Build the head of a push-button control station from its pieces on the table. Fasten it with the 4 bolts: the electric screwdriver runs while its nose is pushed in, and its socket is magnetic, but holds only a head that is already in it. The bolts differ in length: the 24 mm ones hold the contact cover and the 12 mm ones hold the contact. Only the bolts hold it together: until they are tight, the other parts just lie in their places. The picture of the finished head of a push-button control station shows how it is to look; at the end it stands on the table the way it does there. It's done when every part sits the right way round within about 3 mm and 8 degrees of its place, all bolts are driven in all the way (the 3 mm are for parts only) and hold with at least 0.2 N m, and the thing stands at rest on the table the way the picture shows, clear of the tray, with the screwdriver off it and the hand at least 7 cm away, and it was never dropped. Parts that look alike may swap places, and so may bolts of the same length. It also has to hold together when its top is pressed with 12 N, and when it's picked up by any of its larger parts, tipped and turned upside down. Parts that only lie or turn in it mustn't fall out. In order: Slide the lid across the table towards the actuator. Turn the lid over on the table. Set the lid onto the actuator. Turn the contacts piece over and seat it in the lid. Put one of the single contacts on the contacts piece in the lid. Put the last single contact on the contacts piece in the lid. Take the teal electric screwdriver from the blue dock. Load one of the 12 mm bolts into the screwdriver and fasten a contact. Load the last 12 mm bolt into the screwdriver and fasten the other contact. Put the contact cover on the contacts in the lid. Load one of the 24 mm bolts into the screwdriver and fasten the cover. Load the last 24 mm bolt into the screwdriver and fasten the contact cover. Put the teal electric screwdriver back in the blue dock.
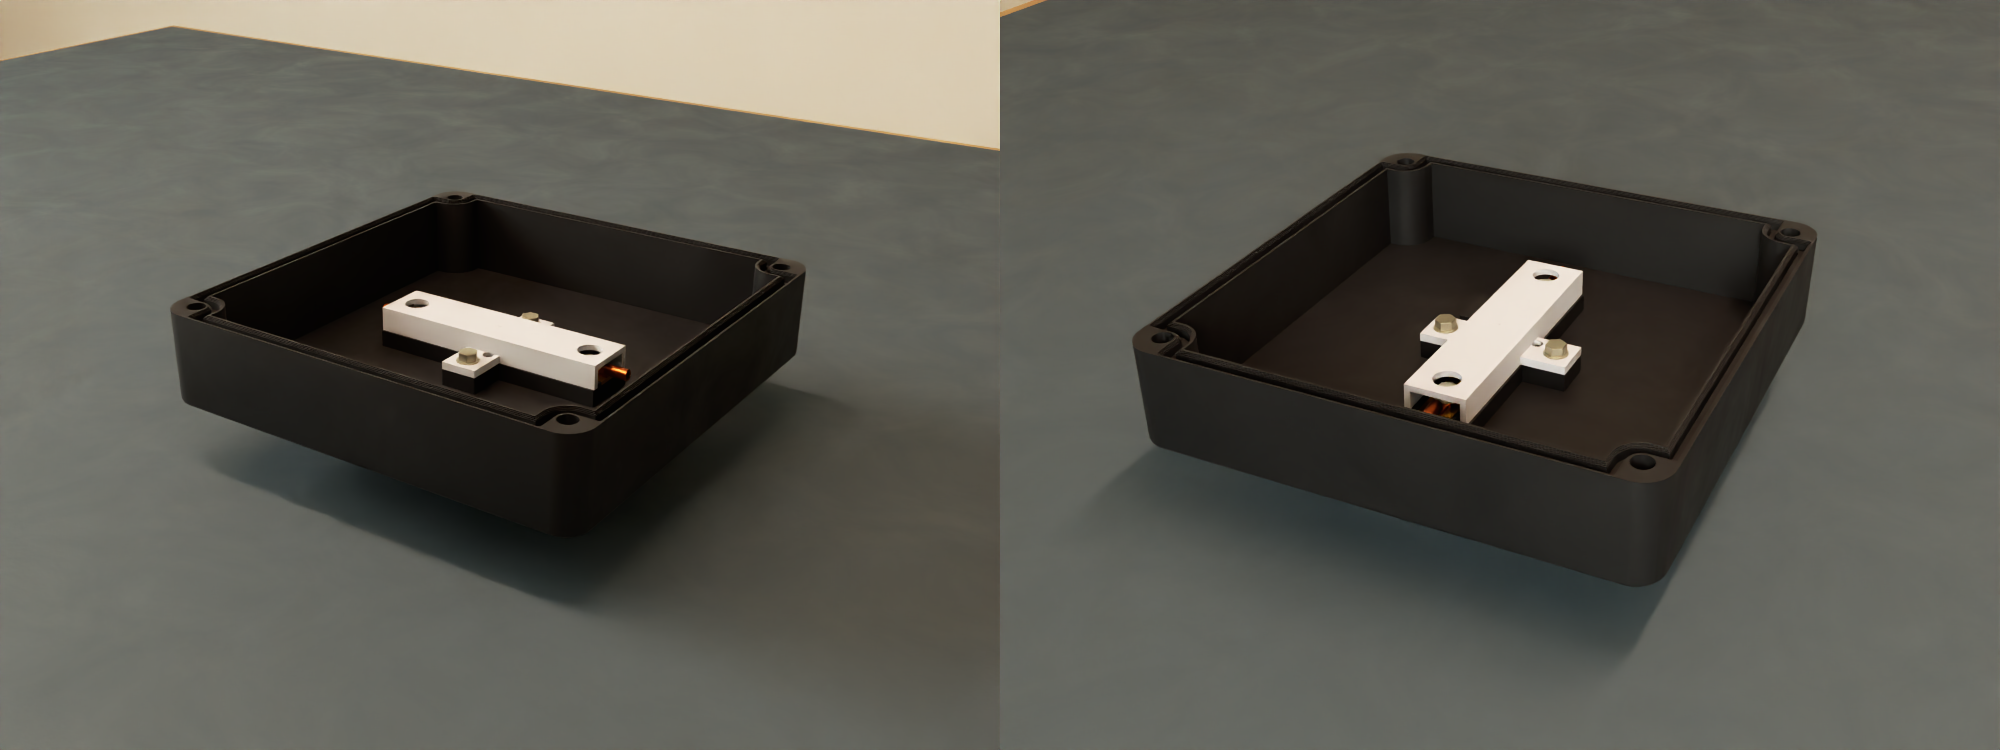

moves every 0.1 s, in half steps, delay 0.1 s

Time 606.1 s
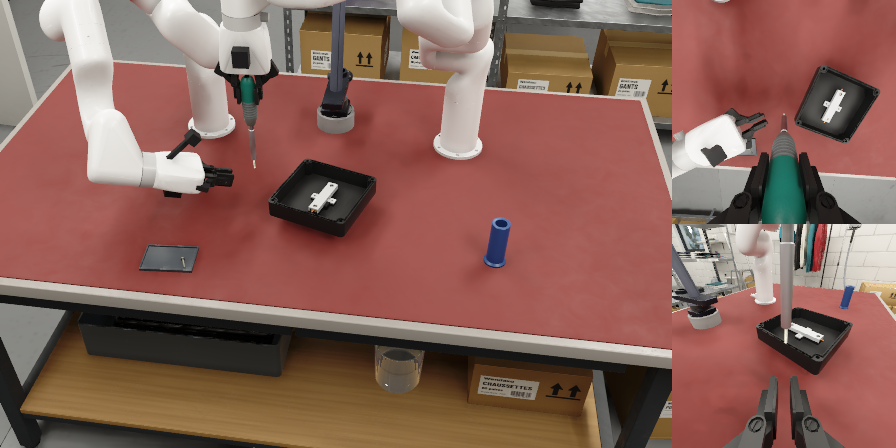C540 R438750583591532527528500404012e371660646 L454699587499600501600501496030e556655610

L542418496500446498500
L546420498500438498500
L552436493500432500500
L555450491500426500500
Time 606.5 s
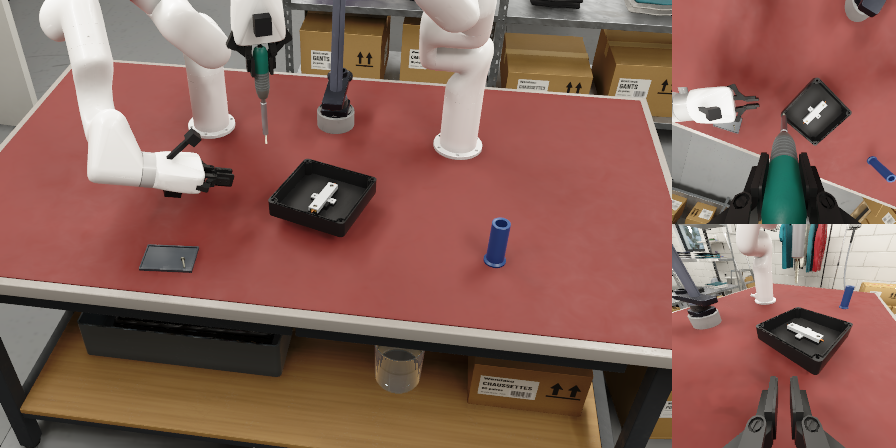C540 R438750583591532527528500404012e371660646 L462682586499600501594500534030e558650616

L560470492500422500500e542472536
L564490494500418498500
L562512494500420500500
L554532497500428500500
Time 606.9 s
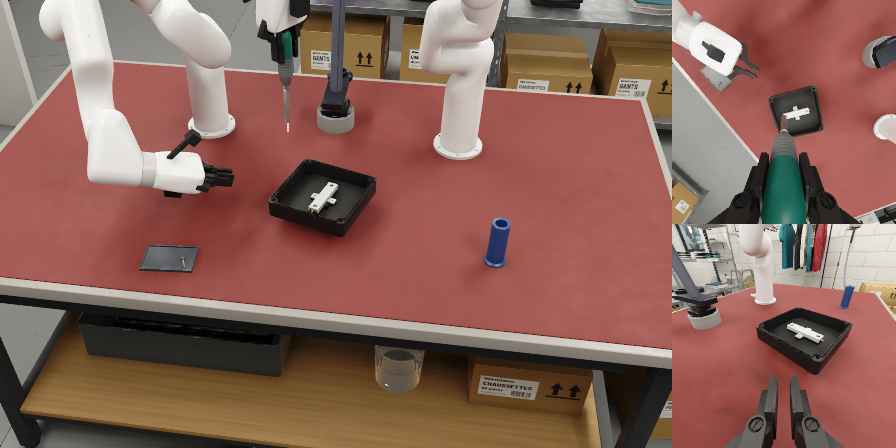C540 R438750583591532527529500404012e371660646 L475675585499600500559501580030e567643625

L546546494500440500500e521476578
L540554494502448498500
L539556492502450500500
L540562494500450502500
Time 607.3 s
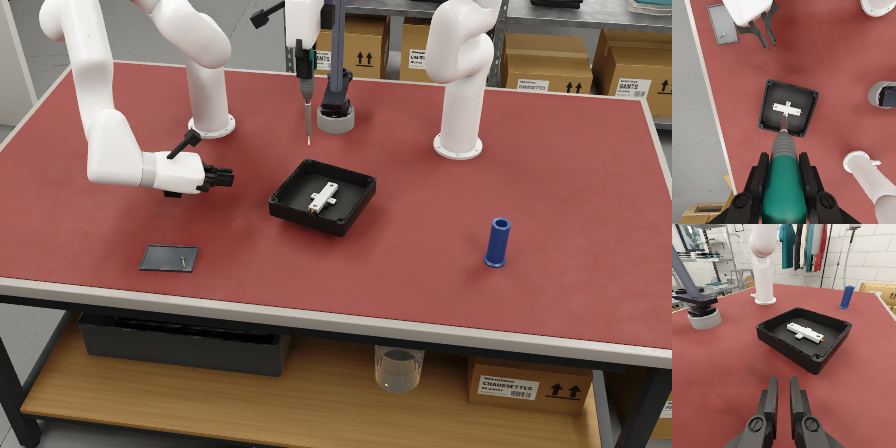C540 R438750583591532527528500404012e371660646 L485684584500600500516500599030e574638639

L540574496500450500500
L534584501500454500500
L528584499500462500500
L522578496500472500500e520502502
